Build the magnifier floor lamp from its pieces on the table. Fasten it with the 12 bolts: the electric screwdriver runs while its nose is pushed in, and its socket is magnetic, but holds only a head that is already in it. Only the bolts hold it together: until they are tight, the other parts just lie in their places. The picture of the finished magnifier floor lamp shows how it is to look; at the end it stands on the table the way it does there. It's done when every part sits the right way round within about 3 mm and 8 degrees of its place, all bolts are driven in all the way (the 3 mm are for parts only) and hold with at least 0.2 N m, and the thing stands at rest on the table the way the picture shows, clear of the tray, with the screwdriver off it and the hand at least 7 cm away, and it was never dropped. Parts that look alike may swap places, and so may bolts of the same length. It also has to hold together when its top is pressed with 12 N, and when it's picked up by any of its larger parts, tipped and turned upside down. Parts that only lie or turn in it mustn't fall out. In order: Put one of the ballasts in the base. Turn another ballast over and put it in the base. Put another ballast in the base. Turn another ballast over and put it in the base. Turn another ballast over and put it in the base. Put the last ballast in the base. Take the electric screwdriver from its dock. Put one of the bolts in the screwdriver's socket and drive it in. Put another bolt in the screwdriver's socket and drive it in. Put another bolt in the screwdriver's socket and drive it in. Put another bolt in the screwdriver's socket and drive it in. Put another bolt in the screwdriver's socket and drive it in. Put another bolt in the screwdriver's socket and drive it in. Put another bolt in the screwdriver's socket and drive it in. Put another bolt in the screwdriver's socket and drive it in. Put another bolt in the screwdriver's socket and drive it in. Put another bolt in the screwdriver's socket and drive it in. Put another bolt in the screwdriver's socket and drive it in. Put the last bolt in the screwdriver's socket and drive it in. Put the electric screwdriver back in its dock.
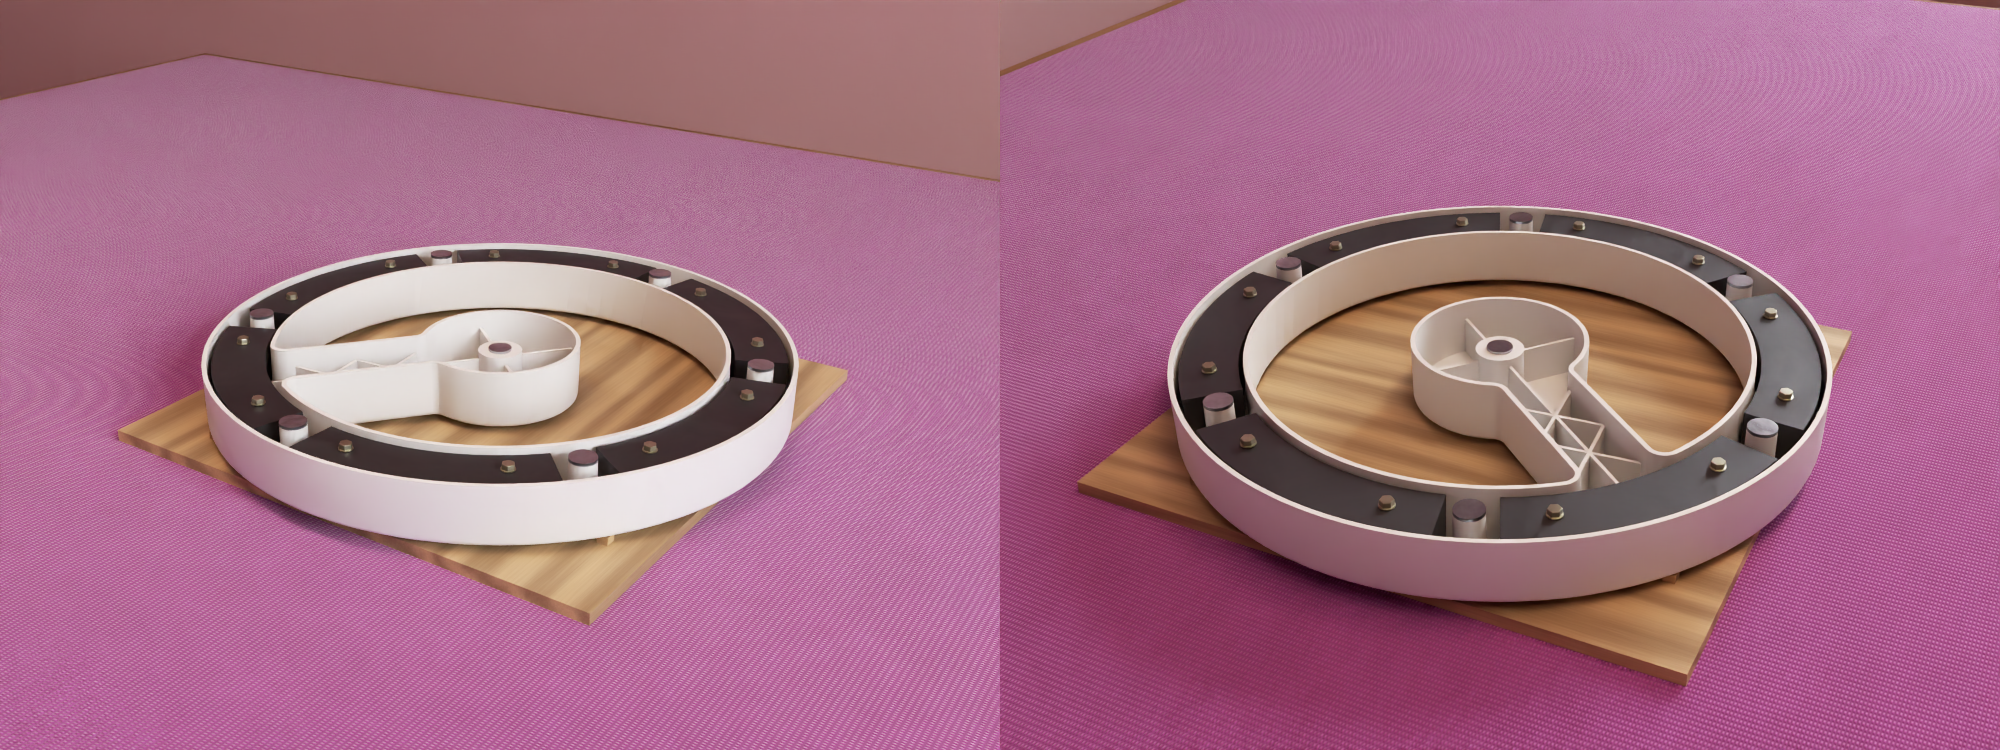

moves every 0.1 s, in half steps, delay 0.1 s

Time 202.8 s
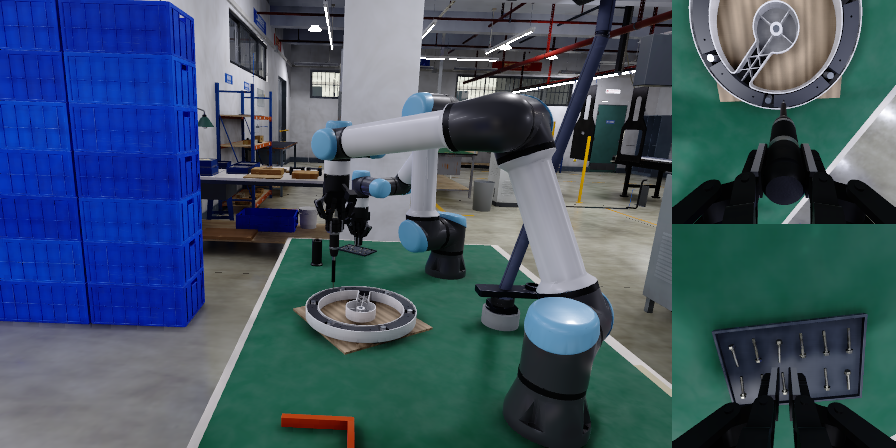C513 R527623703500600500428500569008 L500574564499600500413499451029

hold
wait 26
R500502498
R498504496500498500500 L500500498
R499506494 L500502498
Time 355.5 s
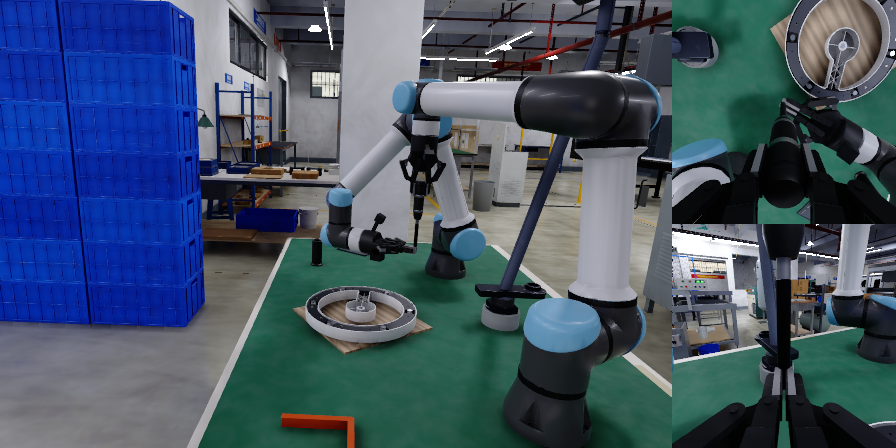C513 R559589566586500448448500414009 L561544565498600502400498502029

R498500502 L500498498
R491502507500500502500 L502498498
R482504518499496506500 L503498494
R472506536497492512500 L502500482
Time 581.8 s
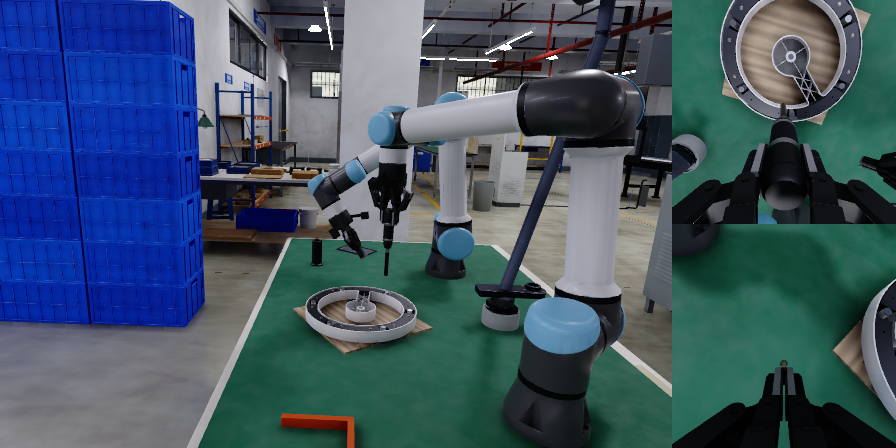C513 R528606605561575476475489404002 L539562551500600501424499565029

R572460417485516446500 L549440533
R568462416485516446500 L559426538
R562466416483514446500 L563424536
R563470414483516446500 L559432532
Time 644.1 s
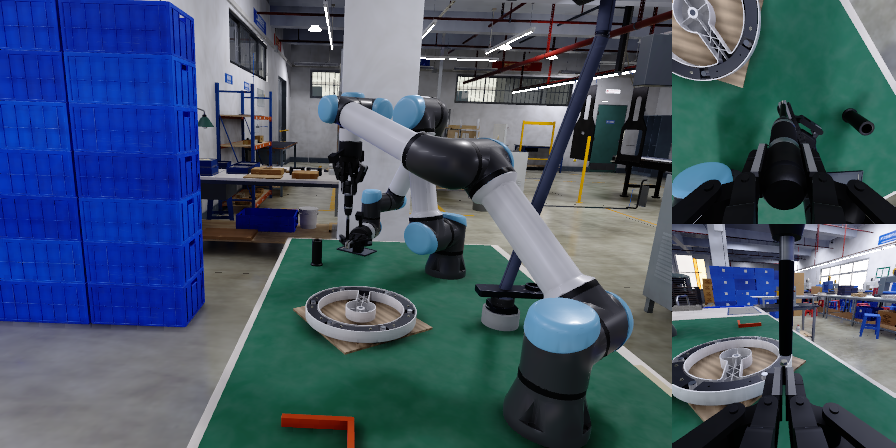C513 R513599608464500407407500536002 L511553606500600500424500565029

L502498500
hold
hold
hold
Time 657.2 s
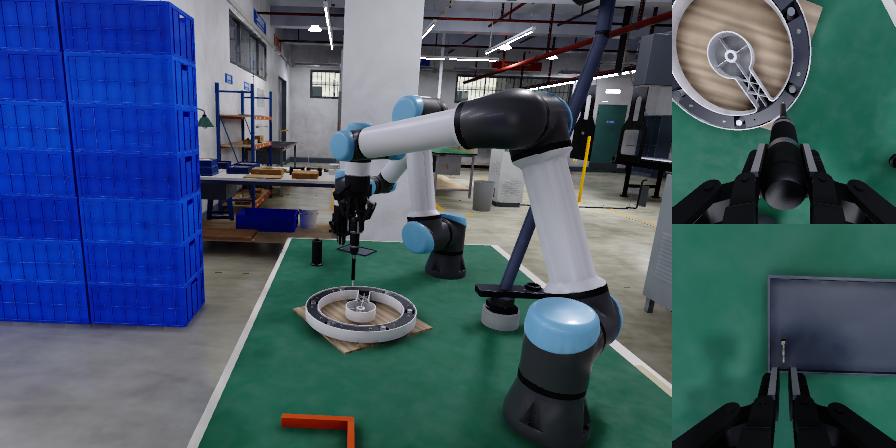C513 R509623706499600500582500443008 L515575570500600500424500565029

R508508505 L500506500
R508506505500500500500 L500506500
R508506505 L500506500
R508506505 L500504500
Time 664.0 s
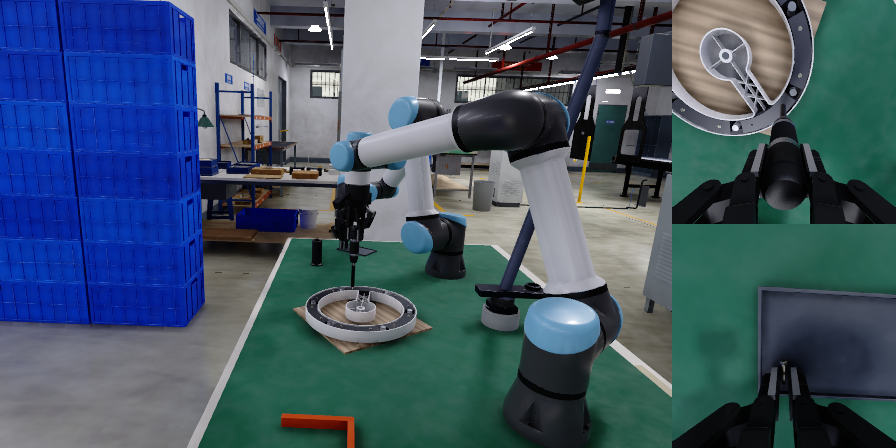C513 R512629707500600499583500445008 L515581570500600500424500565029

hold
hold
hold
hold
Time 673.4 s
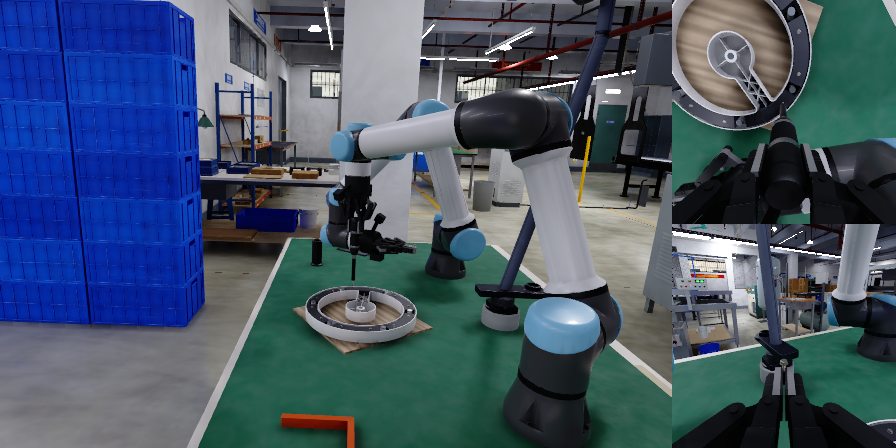C513 R559589566586500448448500414002 L516575570500600500424500565029

hold
hold
hold
hold
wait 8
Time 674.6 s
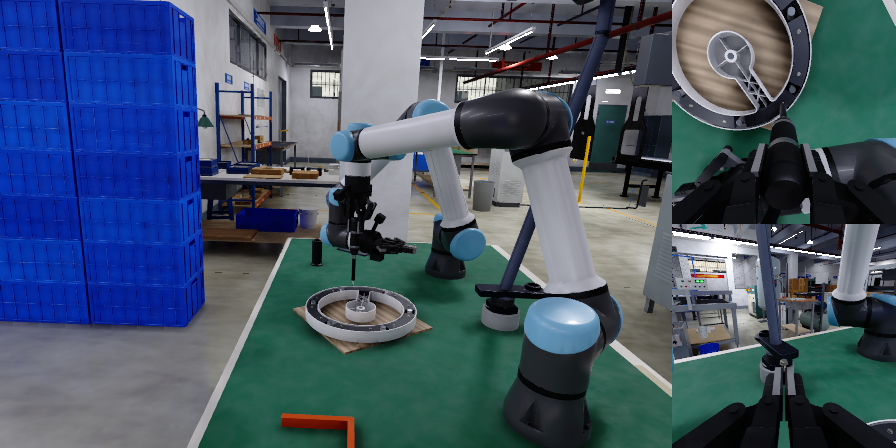C513 R559589566586500448448500414002 L516575570500600500424500565029

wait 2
L498500502
L498502502
L498504500
L500504500
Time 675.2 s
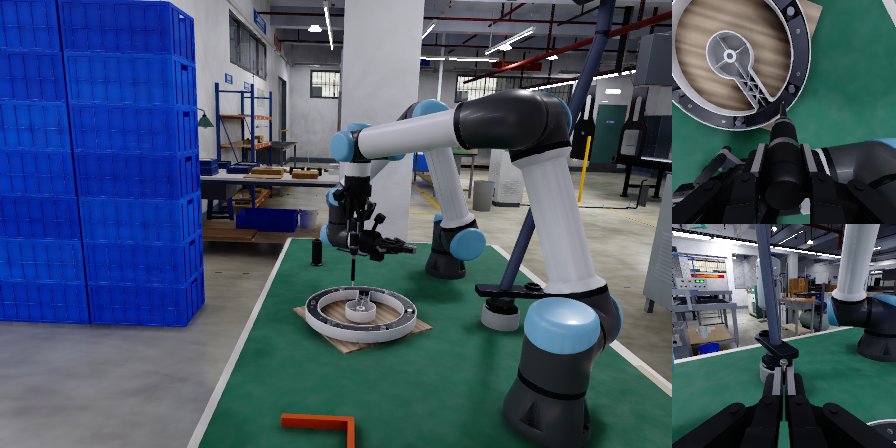C513 R559589566586500448448500414002 L515575570500600500424500565029

L500506500
L500506500
L500506500
hold
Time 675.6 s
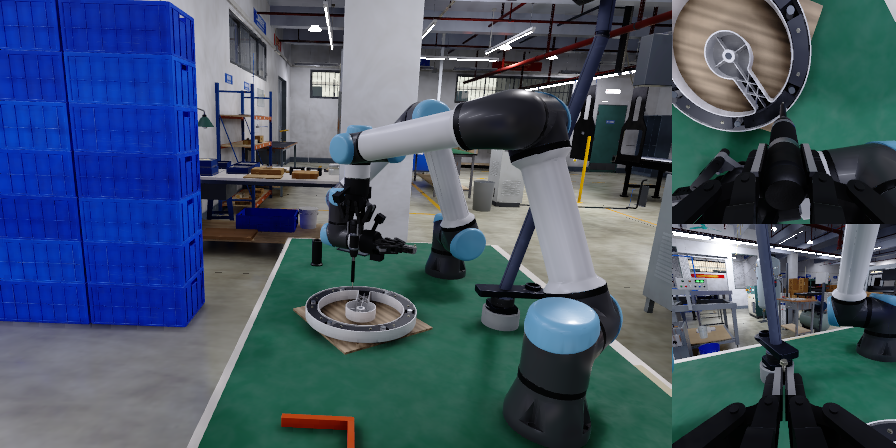C513 R559589566586500448448500414002 L515577570500600500424500565029

L500502500
hold
hold
hold
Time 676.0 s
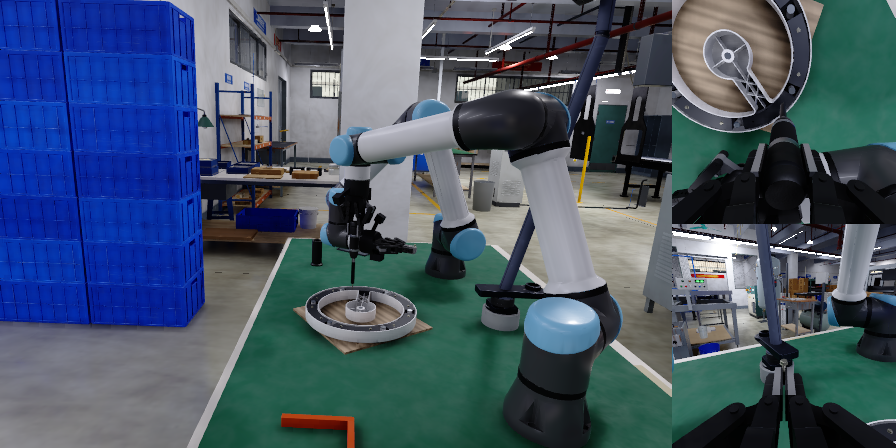C513 R559589566586500448448500414002 L515578570500600500424500565029

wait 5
L500500500
L500502500
L500504500
L500508500
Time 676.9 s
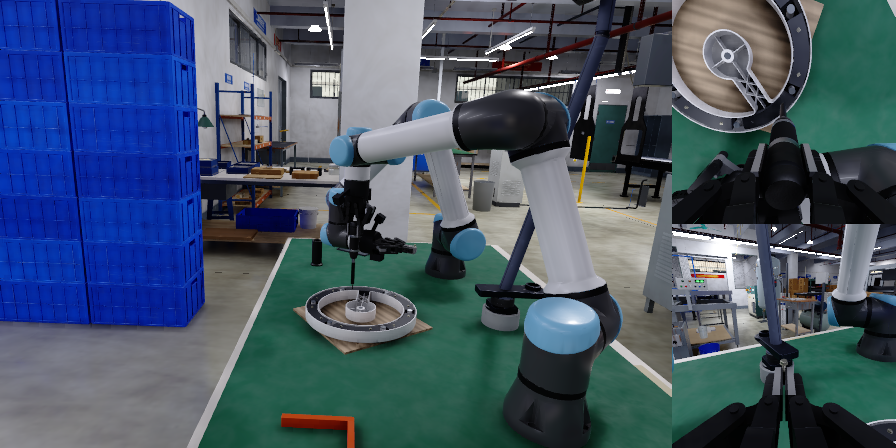C513 R559589566586500448448500414002 L515578570500600500424500565029

L500508500
L502508498
L504506498
L506502499
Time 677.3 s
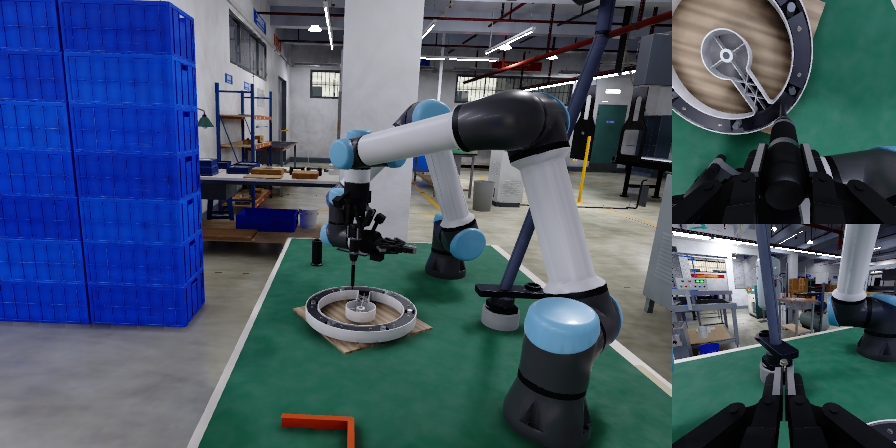C513 R559589566586500448448500414002 L515580570500600500424499565029

L506500499
L506500497
L504500498
L500502500
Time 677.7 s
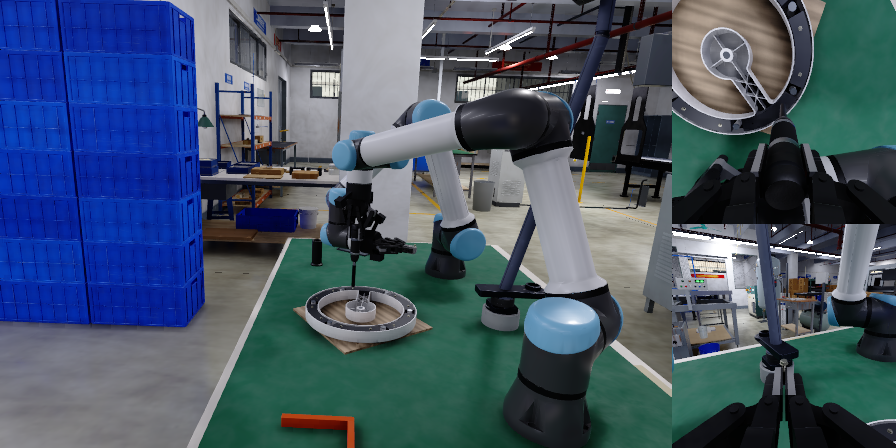C513 R559589566586500448448500414002 L516580569498600501424498565029

L496504502
L496506502
L496508500
L498510500
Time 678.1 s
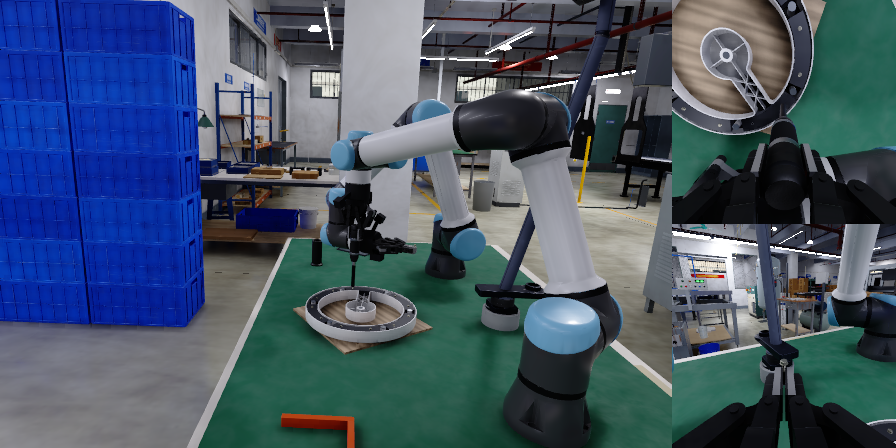C513 R559589566586500448448500414002 L516580570499600500424499565029

hold
hold
L500508500
hold
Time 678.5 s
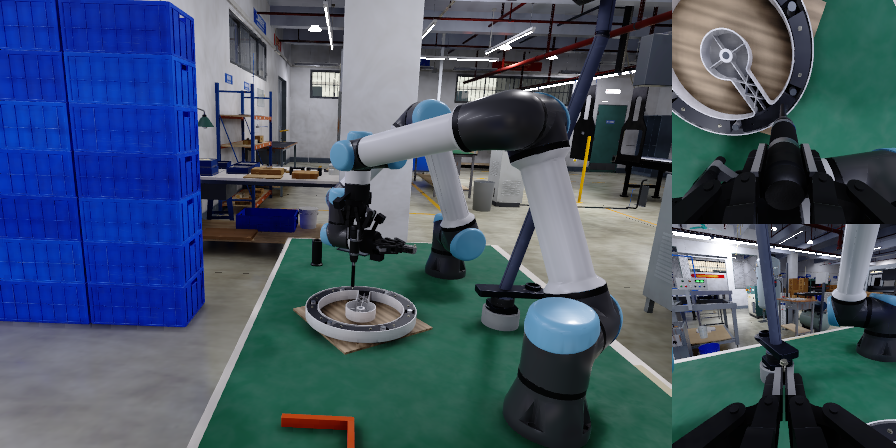C513 R559589566586500448448500414002 L516581570499600500424499565029

hold
hold
hold
L502510500
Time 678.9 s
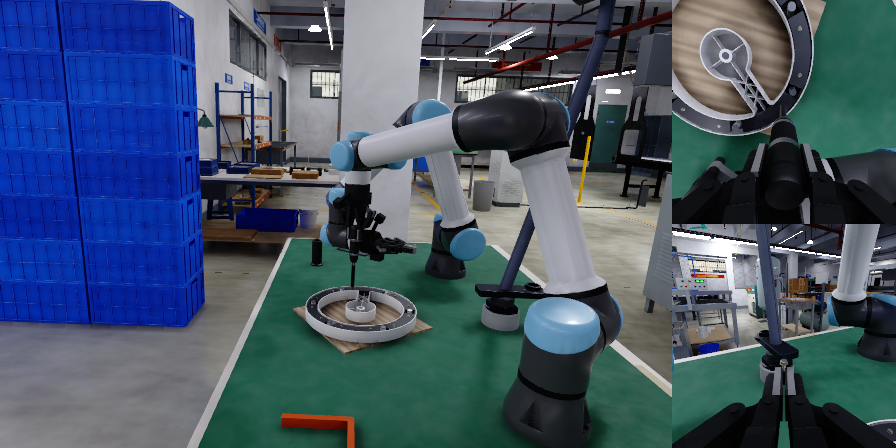C513 R559589566586500448448500414002 L516581570499600500424499565029

hold
hold
L500508500
hold
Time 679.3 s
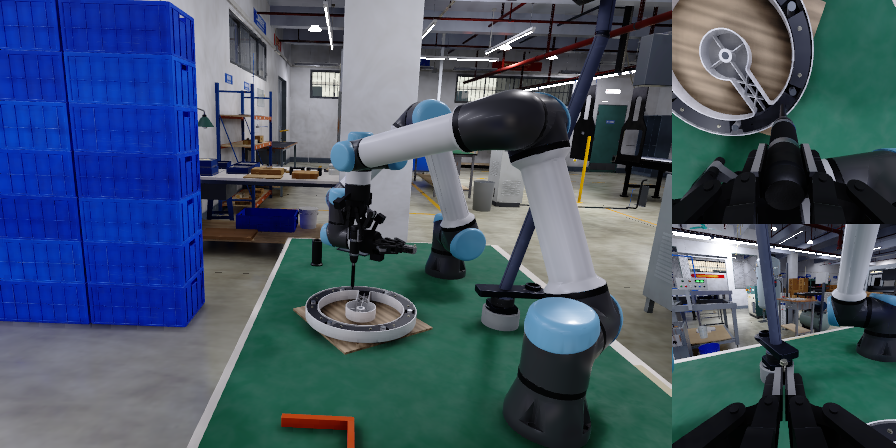C513 R559589566586500448448500414002 L516581570499600500424499565029

hold
hold
hold
hold
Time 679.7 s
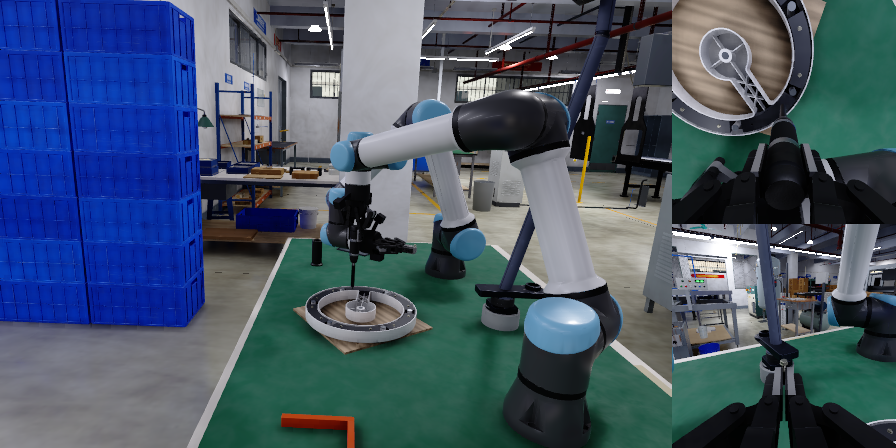C513 R559589566586500448448500414002 L516581570499600500424499565029

hold
hold
L500510500
hold
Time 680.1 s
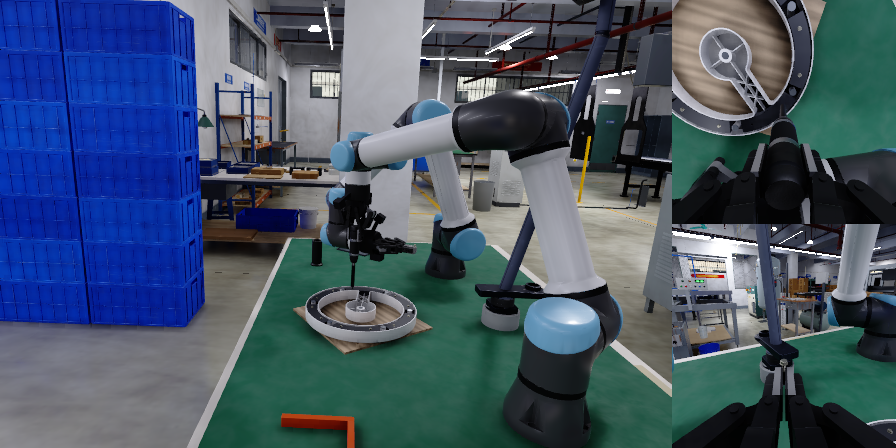C513 R559589566586500448448500414002 L516581570499600500424499565029

hold
hold
L500512500
hold
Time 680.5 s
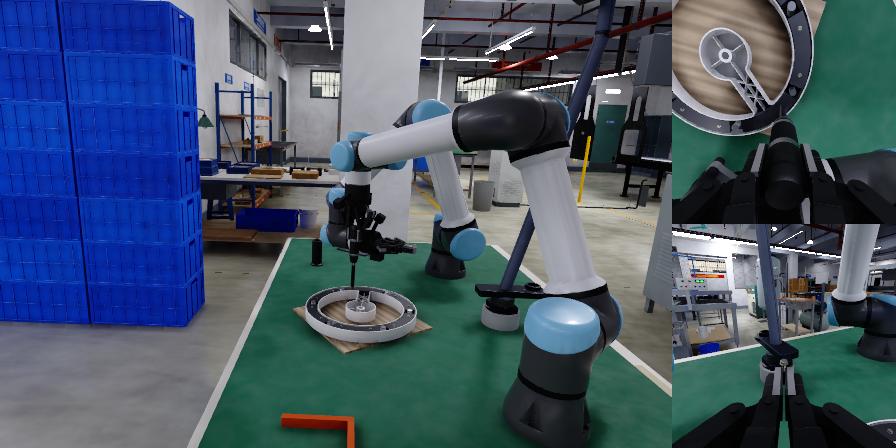C513 R559589566586500448448500414002 L516581570499600500424499565029

hold
hold
L502514498
hold
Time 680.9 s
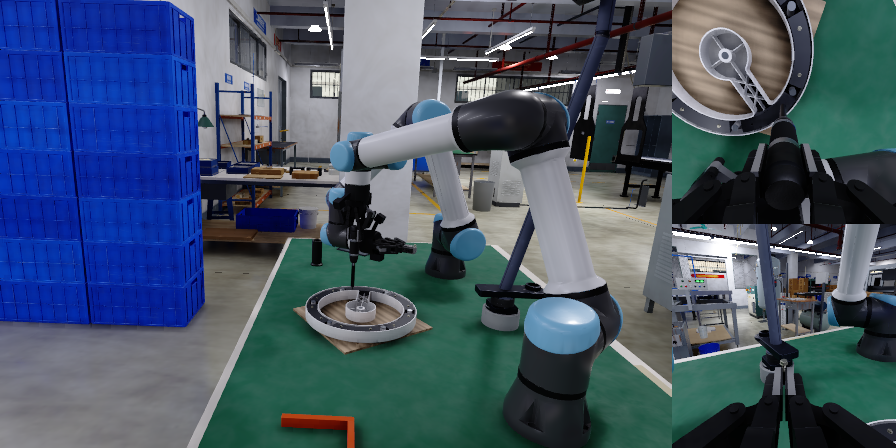C513 R559589566586500448448500414002 L516581570499600500424499565029

hold
L500516500
hold
hold
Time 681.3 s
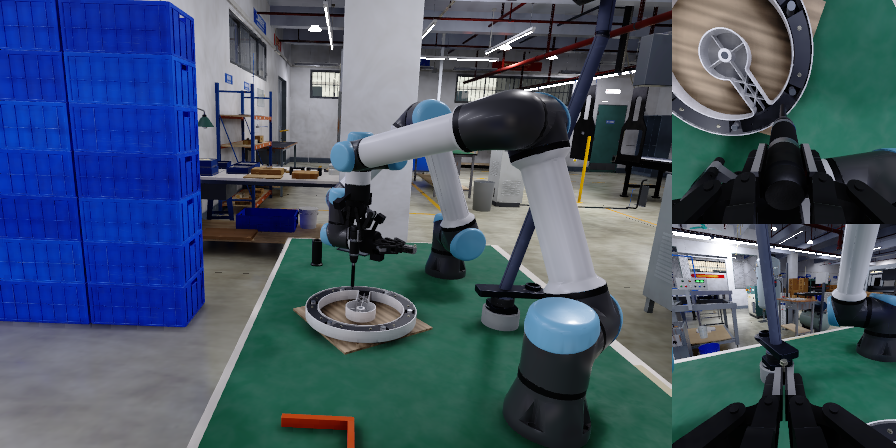C513 R559589566586500448448500414002 L516581570499600501424499565029

hold
hold
L500518498
hold
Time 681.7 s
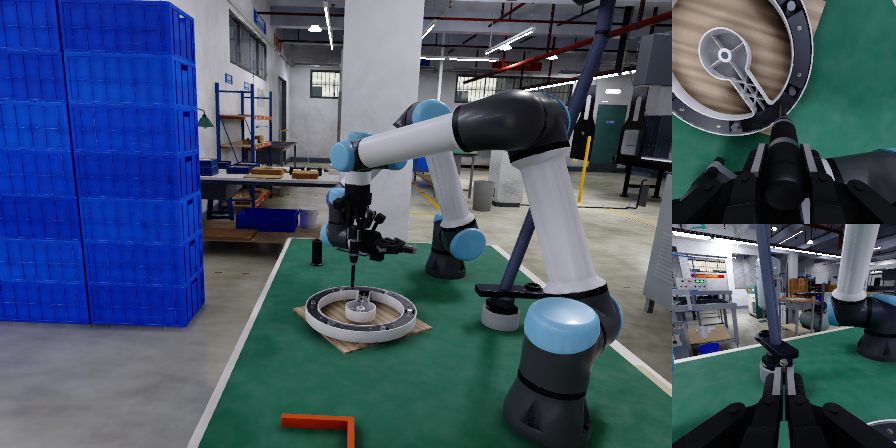C513 R559589566586500448448500414002 L516581570499600501424499565029

hold
L502520500
hold
hold
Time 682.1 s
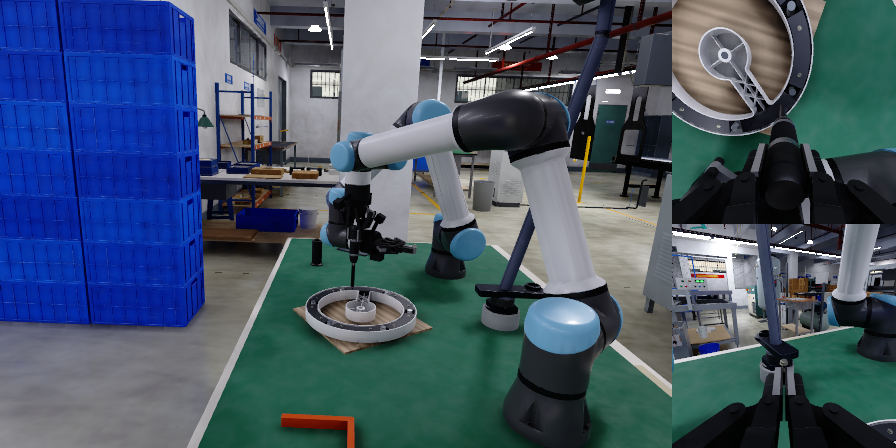C513 R559589566586500448448500414002 L516581570499600500424499565029

hold
L500522498
hold
hold
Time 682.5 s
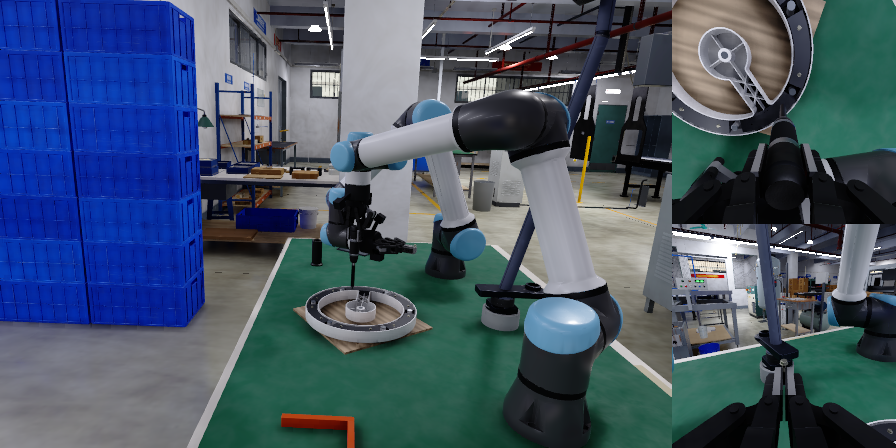C513 R559589566586500448448500414002 L516581570499600501424499565029

hold
hold
L502524498
hold
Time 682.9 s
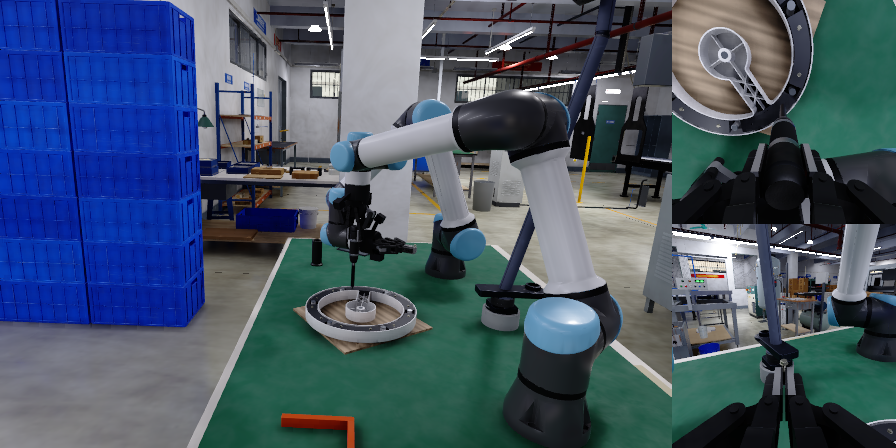C513 R559589566586500448448500414002 L516581570499600501424499565029

hold
L500524498
hold
hold
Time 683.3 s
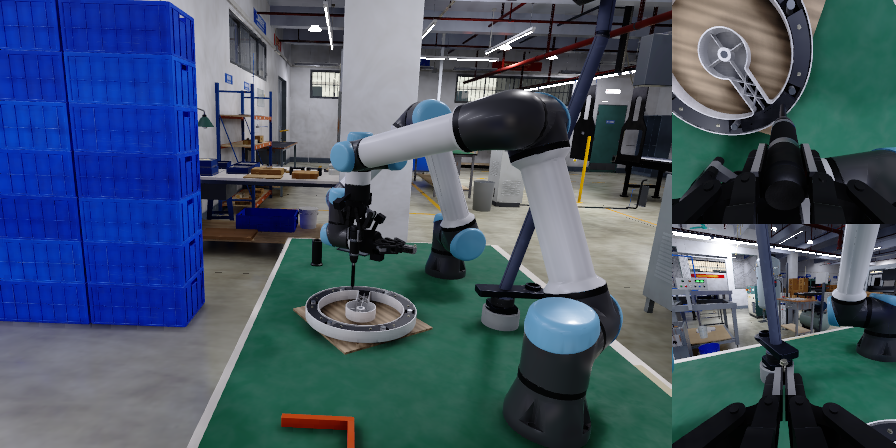C513 R559589566586500448448500414002 L516581570499600501424499565029

hold
hold
hold
hold
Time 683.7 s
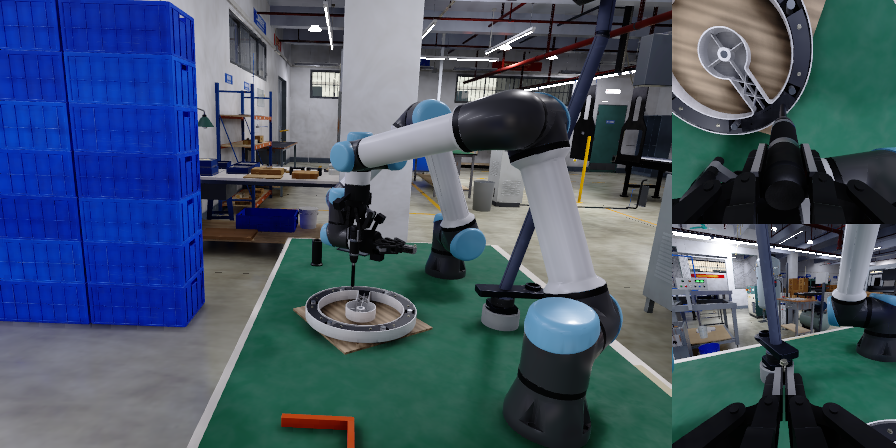C513 R559589566586500448448500414002 L516581570499600501424499565029

hold
hold
hold
L500518498
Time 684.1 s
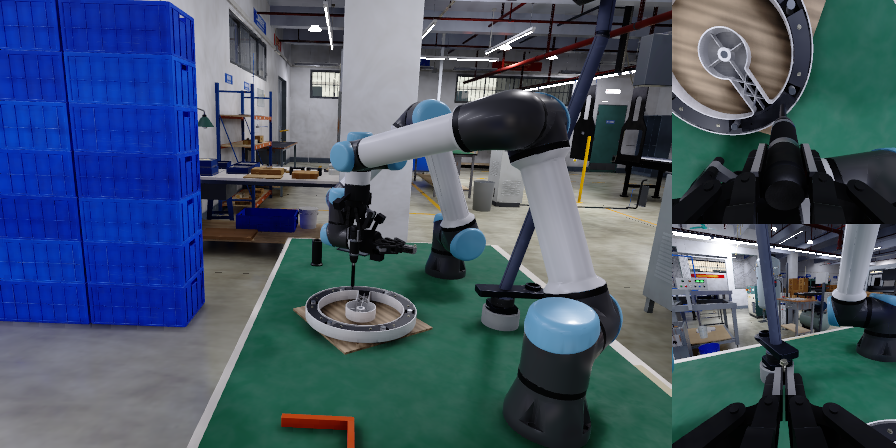C513 R559589566586500448448500414002 L516581570499600501424499565029

L500510498
L502500498
L502488498
L500480500
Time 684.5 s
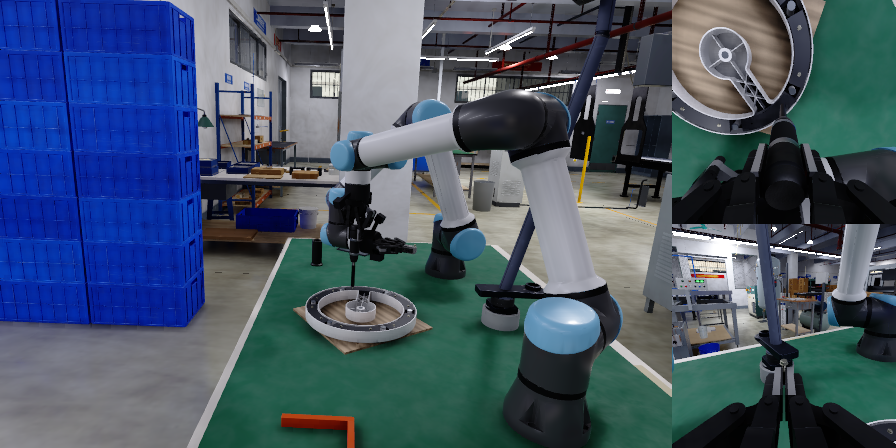C513 R559589566586500448448500414002 L516580570499600501424499565029

L498474500
L500474500
L500480500
L500494500
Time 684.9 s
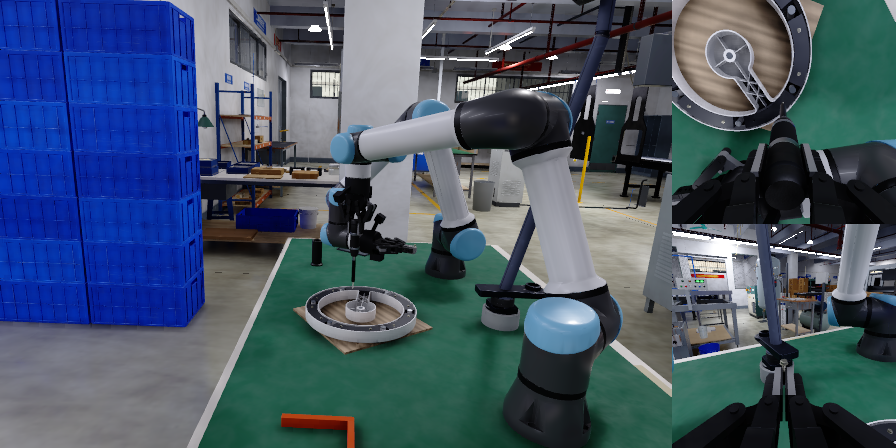C513 R559589566586500448448500414002 L516575570500600500424500565029

L500502500
hold
hold
hold
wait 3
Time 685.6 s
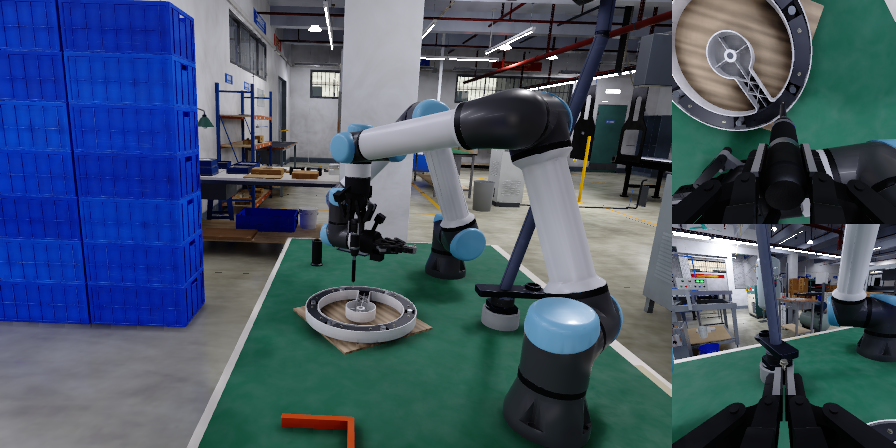C513 R559589566586500448448500414002 L516576570500600500424500565029

hold
hold
hold
hold
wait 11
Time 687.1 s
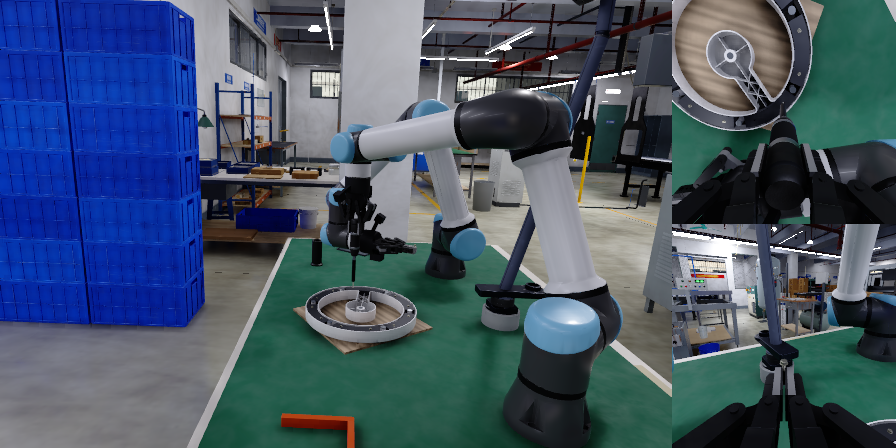C513 R559589566586500448448500414002 L516576570500600500424500565029

hold
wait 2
L498500500
L498500502
L498500502
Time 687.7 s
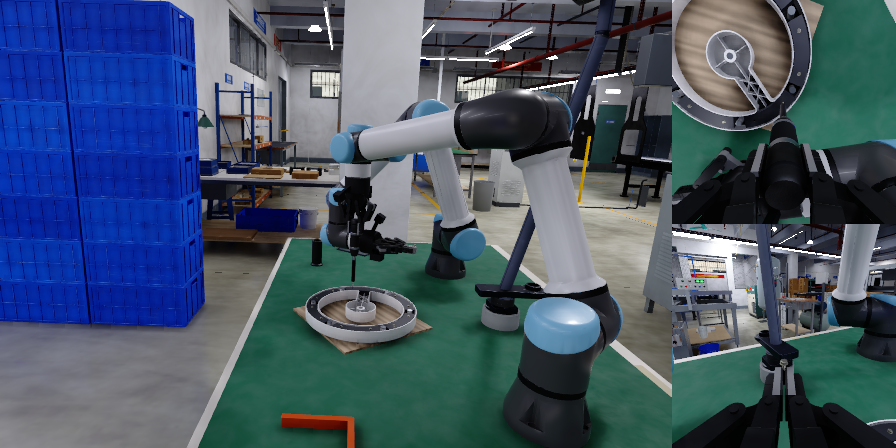C513 R559589566586500448448500414002 L515576570500600500424500565029

L500502500
L500504500
L500506500
L500504500
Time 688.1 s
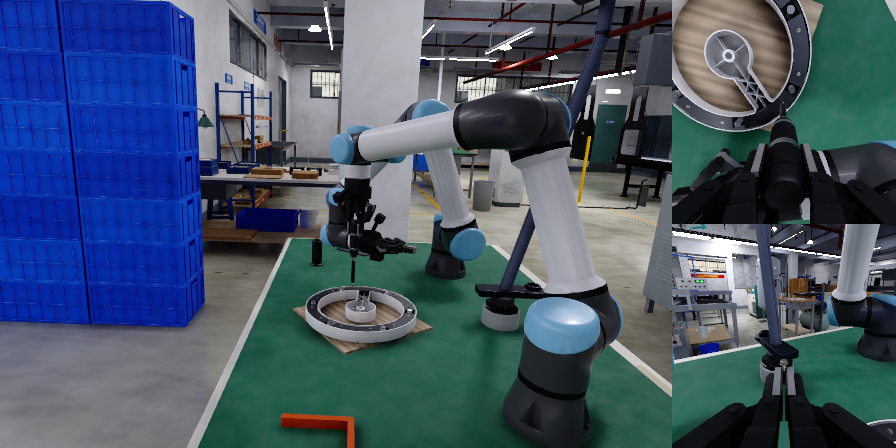C513 R559589566586500448448500414002 L515577570500600500424500565029

L500502500
hold
hold
hold
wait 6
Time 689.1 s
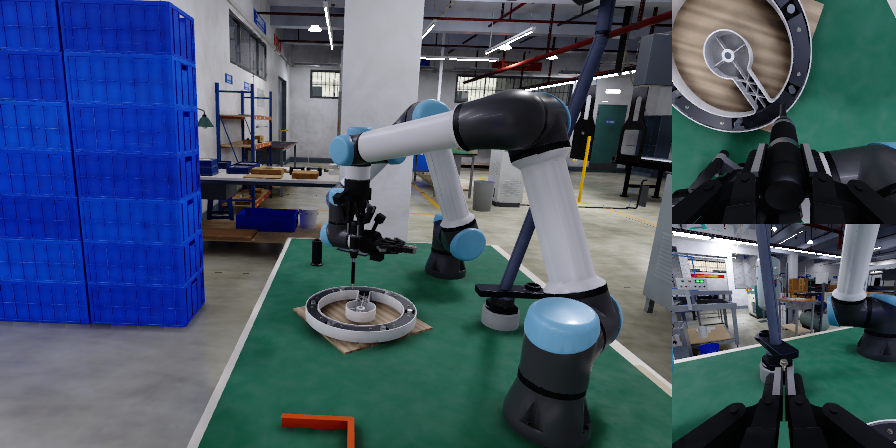C513 R559589566586500448448500414002 L515578570500600500424500565029

L500502500
L500504500
L500506500
L500506500
L500508500
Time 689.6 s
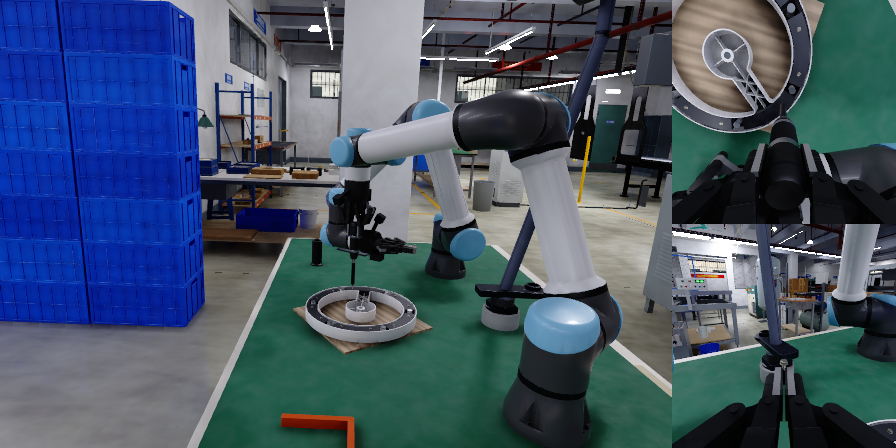C513 R559589566586500448448500414002 L515579570500600500424500565029

L502508500
L504506500
L504504500
L506502501
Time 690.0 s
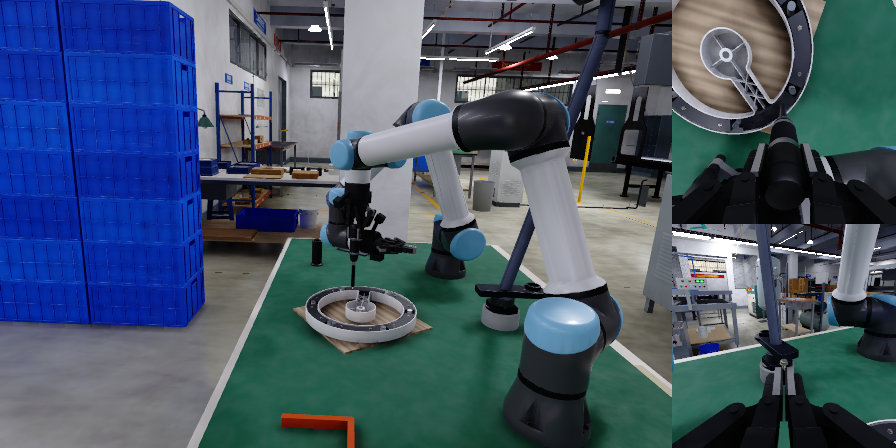C513 R559589566586500448448500414002 L516580570499600500424499565029

L506502501
hold
L500504500
L498506498
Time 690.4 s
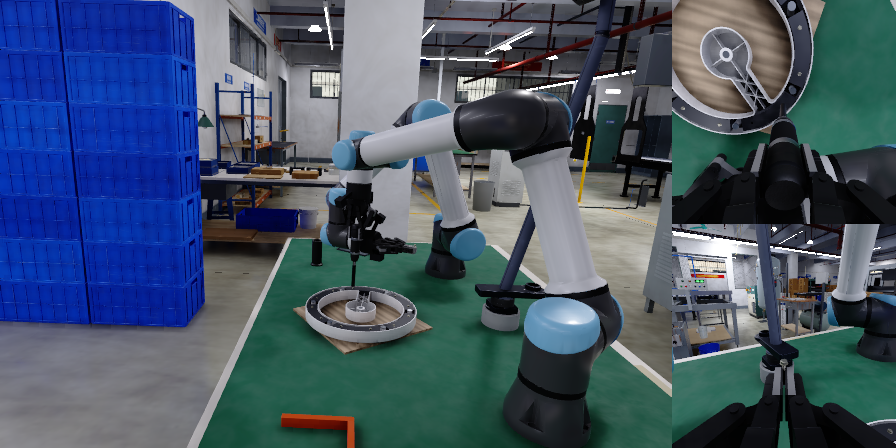C513 R559589566586500448448500414002 L516580570498600500424498565029

L496508498
L496508498
L498510498
hold
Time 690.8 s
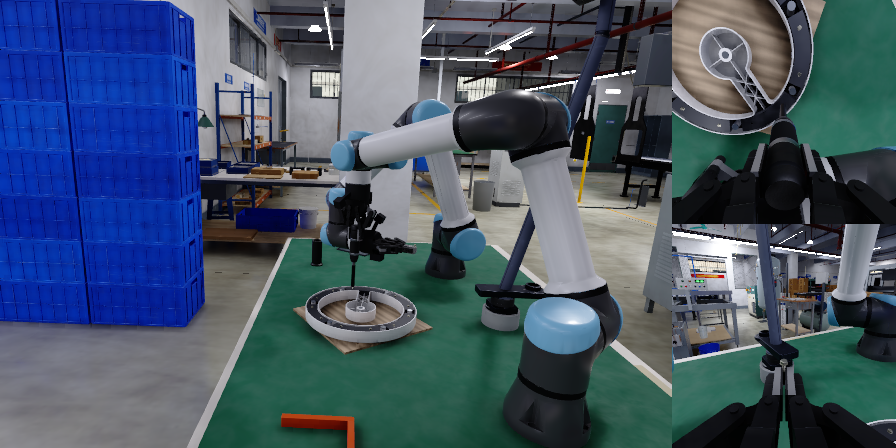C513 R559589566586500448448500414002 L516581570499600501424499566029

hold
L500508500
L500510500
hold
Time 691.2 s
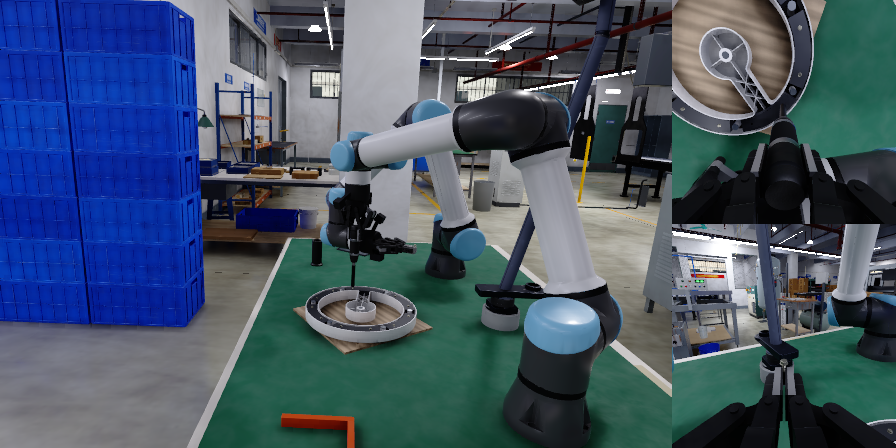C513 R559589566586500448448500414002 L516581570499600500424499565029

hold
hold
L500510500
hold
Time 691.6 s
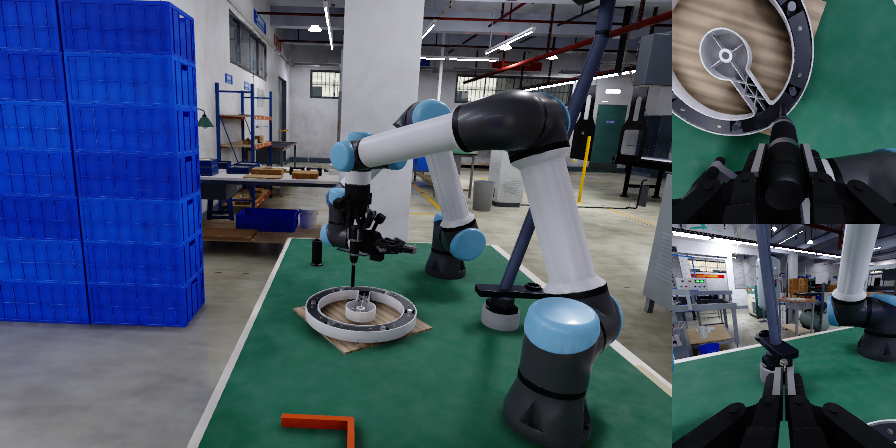C513 R559589566586500448448500414002 L516581570499600500424499565029

hold
hold
hold
hold
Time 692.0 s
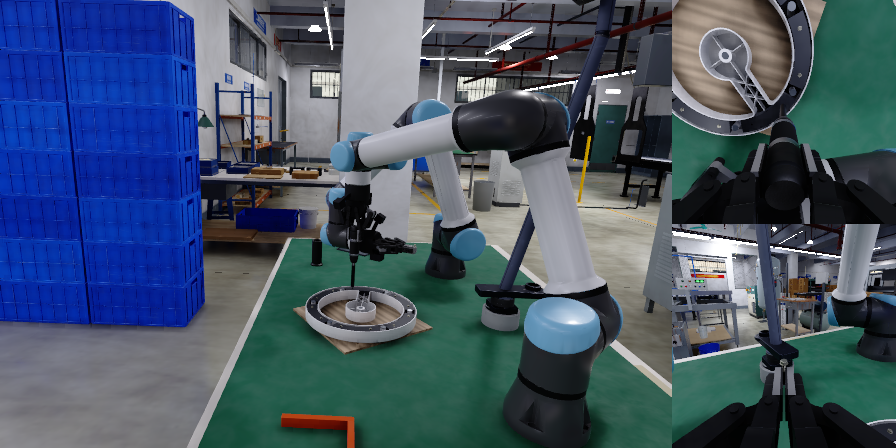C513 R559589566586500448448500414002 L516581570499600500424499565029

hold
hold
hold
hold
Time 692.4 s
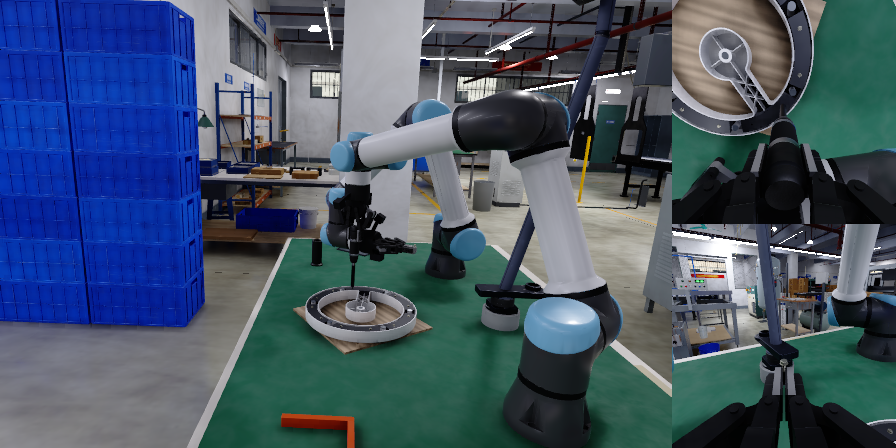C513 R559589566586500448448500414002 L516581570499600500424499565029

hold
hold
hold
L500510498
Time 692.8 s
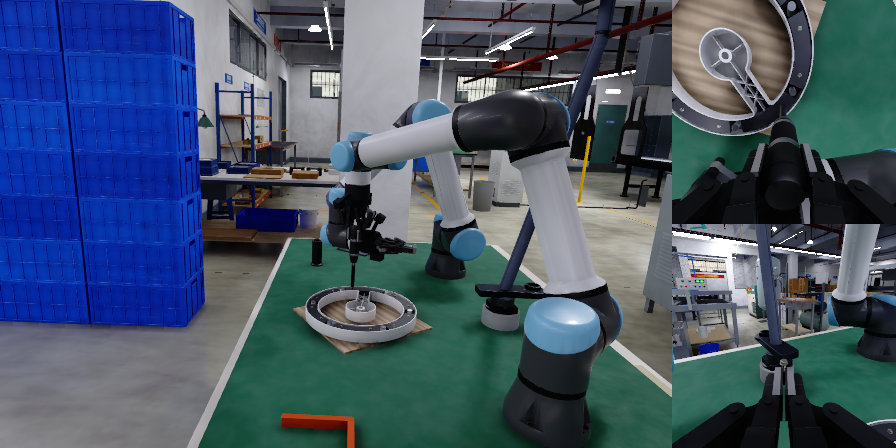C513 R559589566586500448448500414002 L516581570499600500424499565029

hold
L500512500
L502512500
hold
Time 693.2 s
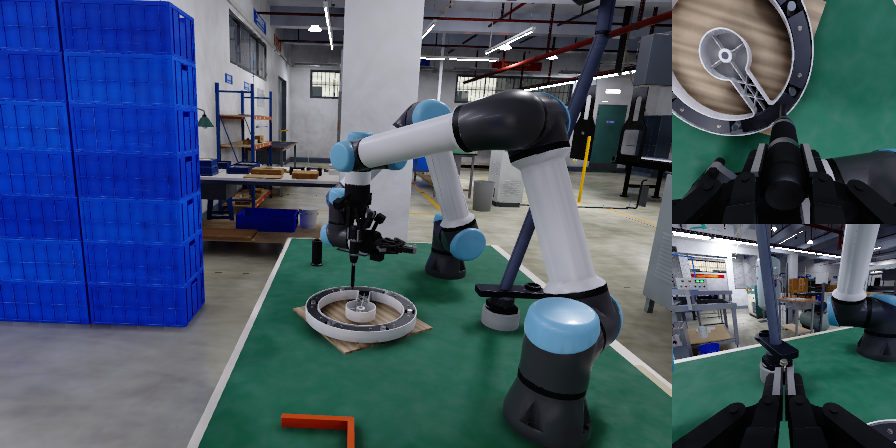C513 R559589566586500448448500414002 L516581570499600500424499565029

hold
hold
hold
L500514498
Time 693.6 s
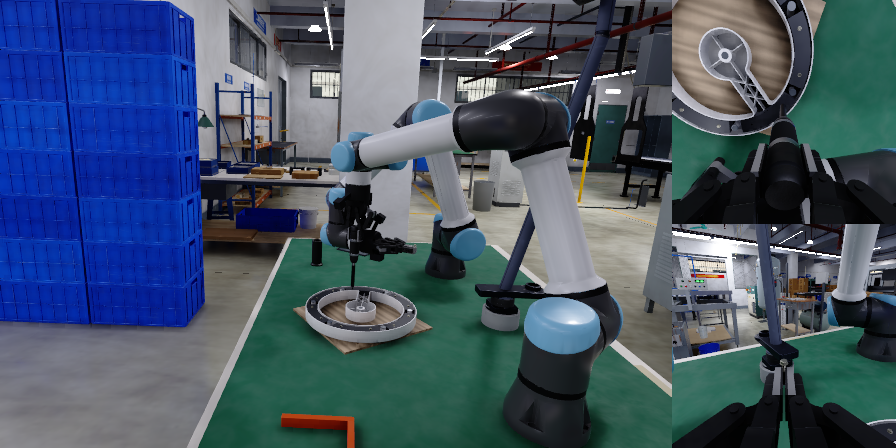C513 R559589566586500448448500414002 L516581570499600500424499565029

hold
hold
hold
hold
